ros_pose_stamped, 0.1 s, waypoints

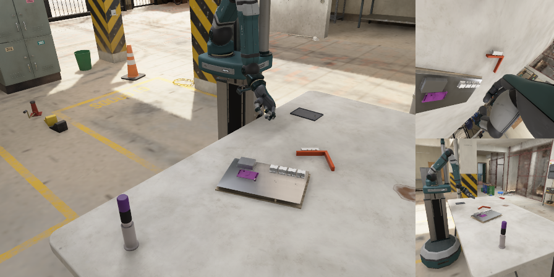R 315 435 202, 85 43 -31, -53 64 -56, 3, tips 17 34 107, 18 60 108, 6 44 74. Base. Camera 1416 1151 815, -64 -60 -48, -67 74 -4
pose: {position: {x: 0.3153, y: 0.4352, z: 0.2015}, orientation: {x: -0.422, y: 0.689, z: -0.045, w: 0.587}}
gripper: {position: 0.0034}
thumb: {thumb_x: 0.0173, thumb_y: 0.0337, thumb_z: 0.1065}
index: {index_x: 0.0182, index_y: 0.0604, index_z: 0.1083}
middle: {middle_x: 0.0064, middle_y: 0.0437, middle_z: 0.0741}
base: {forward: 0.0000, left: 0.0000, turn_left: 0.000}

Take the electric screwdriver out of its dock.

pose: {position: {x: 0.3128, y: 0.4371, z: 0.2012}, orientation: {x: -0.423, y: 0.689, z: -0.045, w: 0.588}}
gripper: {position: 0.0031}
thumb: {thumb_x: 0.0173, thumb_y: 0.0334, thumb_z: 0.1069}
index: {index_x: 0.0173, index_y: 0.0605, index_z: 0.1083}
middle: {middle_x: 0.0063, middle_y: 0.0438, middle_z: 0.0743}
base: {forward: 0.0059, left: -0.0001, turn_left: -0.041}
